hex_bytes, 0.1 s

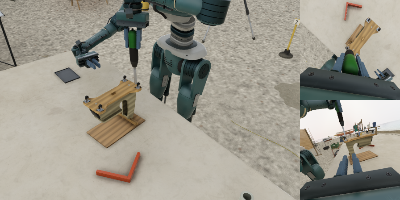R -270 635 1143, 61 -1 -79, -79 0 -61, 15. L -65 420 918, -3 99 -13, -95 1 31, 34. Base. Camera 800, 0 60 80, 100 0 0

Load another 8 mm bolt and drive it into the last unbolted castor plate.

800800800800800800DC980680281D800800800FFF800800800
